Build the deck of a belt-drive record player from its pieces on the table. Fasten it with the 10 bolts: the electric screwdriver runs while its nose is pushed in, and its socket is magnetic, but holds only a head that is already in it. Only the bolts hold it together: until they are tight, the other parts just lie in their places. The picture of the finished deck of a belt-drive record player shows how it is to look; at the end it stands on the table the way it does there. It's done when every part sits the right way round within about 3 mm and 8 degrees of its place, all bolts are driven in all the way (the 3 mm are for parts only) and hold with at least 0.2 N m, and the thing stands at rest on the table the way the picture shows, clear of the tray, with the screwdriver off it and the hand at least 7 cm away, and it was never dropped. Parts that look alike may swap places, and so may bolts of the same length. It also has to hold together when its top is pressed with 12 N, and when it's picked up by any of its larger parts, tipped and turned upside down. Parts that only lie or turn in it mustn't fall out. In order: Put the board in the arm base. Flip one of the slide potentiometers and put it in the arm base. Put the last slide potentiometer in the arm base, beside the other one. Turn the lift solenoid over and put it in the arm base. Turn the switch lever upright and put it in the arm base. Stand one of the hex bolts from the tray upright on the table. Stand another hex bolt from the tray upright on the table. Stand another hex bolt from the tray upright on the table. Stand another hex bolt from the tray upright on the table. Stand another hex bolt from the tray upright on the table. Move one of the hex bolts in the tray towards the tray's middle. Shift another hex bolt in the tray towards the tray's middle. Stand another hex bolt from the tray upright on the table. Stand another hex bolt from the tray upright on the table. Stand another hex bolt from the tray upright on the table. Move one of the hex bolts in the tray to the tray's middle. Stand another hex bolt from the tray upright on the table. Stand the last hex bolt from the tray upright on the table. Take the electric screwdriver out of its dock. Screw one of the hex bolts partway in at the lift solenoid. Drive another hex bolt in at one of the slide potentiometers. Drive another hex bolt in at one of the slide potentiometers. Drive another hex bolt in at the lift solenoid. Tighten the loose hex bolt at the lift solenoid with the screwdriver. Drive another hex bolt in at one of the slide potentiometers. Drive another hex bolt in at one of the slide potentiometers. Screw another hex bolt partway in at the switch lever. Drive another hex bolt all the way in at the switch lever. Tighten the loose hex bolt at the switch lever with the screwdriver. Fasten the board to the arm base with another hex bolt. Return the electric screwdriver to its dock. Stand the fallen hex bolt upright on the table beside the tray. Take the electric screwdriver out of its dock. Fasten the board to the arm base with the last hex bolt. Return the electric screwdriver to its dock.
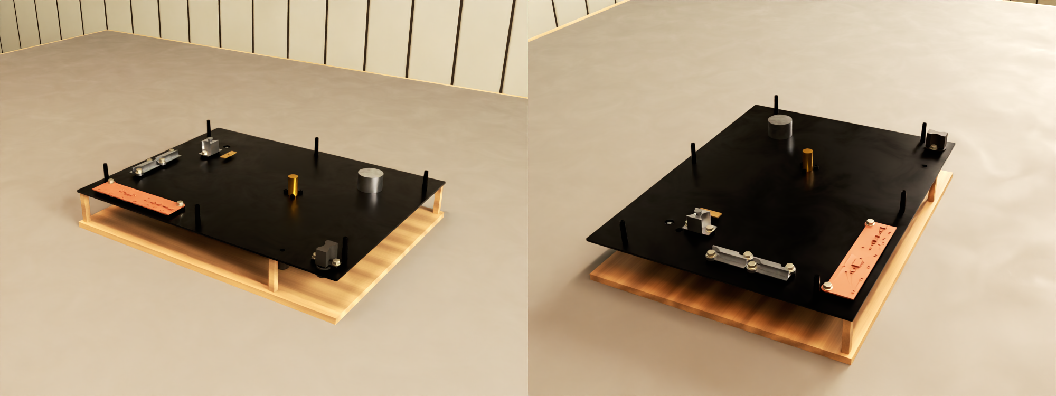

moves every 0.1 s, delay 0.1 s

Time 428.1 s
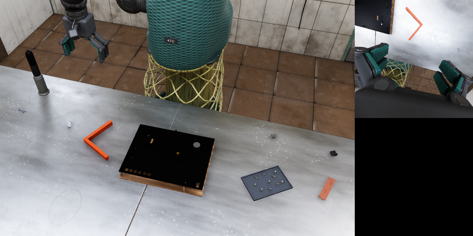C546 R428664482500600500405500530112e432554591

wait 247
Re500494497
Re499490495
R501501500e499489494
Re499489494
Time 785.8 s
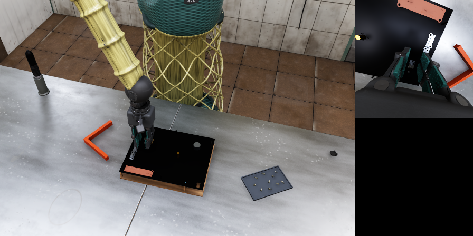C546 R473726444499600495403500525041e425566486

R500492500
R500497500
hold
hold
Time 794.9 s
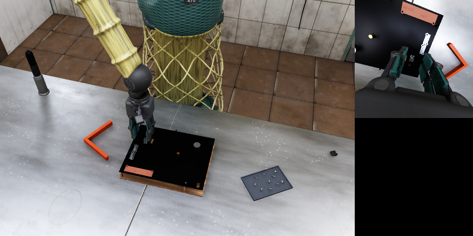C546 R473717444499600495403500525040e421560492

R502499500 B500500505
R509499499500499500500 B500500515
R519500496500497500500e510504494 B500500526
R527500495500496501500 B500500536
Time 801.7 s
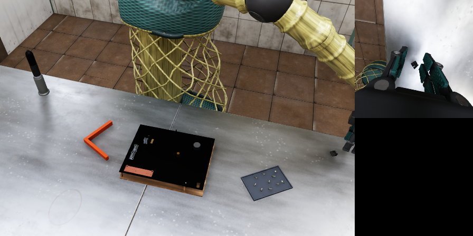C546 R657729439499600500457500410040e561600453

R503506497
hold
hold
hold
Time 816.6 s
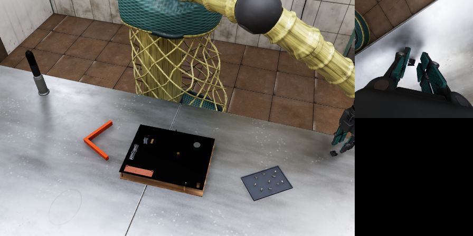C546 R651734443499600499545500411027e554605448

R500513500
R499512500
R499509501
R500506501
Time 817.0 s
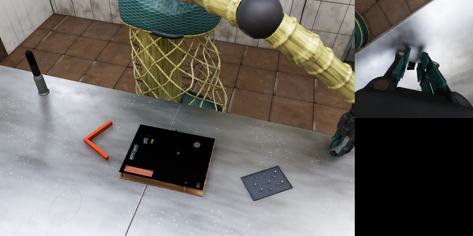C546 R651739443499600499545500411027e555609448

R500505501
R499504500
hold
hold
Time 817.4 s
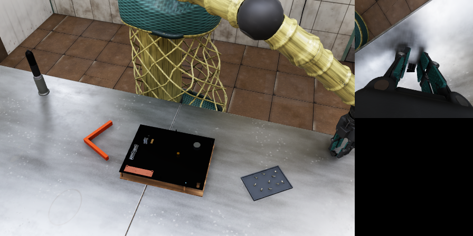C546 R651741443499600499545500411027e556610448

R500499501499500501473
hold
R501500501500500500500
hold
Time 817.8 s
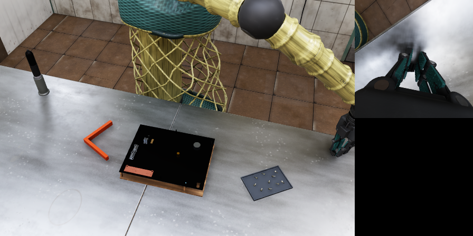C546 R651741443498600499545499411018e557610449

hold
hold
hold
hold
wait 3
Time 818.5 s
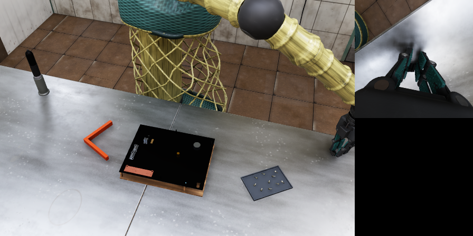C546 R651741443499600499545500411017e557610449

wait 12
R500498500
R500495500
R499493500501500498500
R499492500503500495500
R499492499505500490500e472504486
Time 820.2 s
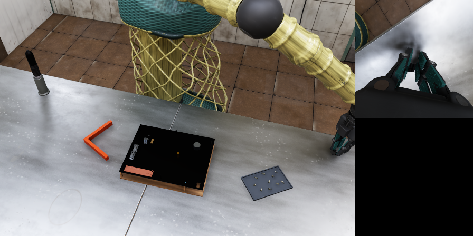C546 R651739443501600500545500411017e555609448

R498493498507500487500
R496495498508500485500
R497495499509500483500
R497496500509500483500
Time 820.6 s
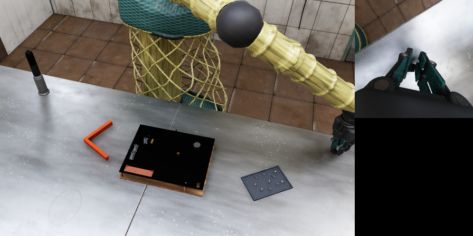C546 R650737443519598510545500411017e542611442

R497497498509500483500
R496497498509500483500
R496497498509500483500
R496498499509500483500
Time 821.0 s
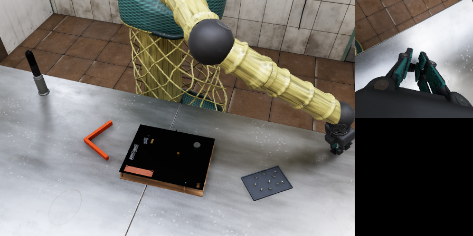C546 R649735442542588522545500411017e524620435

R496499499509500483500
R496500498508500483500
R496500498508500484500
R496501498507500486500
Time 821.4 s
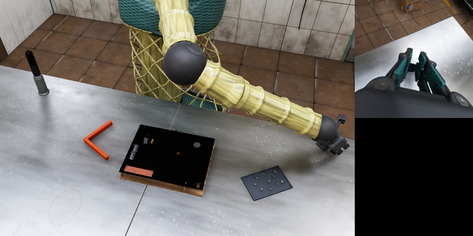C546 R647735441561573531545500411017e508634432

R497501498506500489500
R498502499504500492500
R499503500503500494500
R500502501502501496500
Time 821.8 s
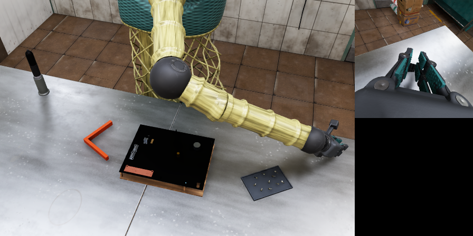C546 R646735440570561536546500411017e498647432

hold
hold
hold
hold
hold
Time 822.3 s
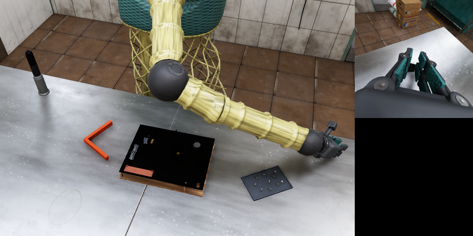C546 R646736440572559536545500411017e497650433

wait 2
R500500501
R500501501
R500502501
R500502500
hold
